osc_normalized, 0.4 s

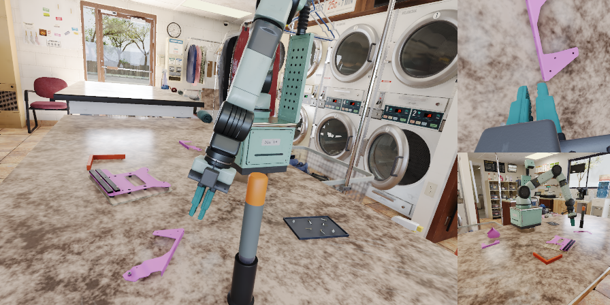R 323 344 68, 29 -2 -96, 80 -54 25, 11. Camera 500 835 371, -42 -86 -28, -91 41 10

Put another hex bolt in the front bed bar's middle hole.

[-0.553, 0.200, -0.006, 0.253, -0.115, 0.171, 0.77]
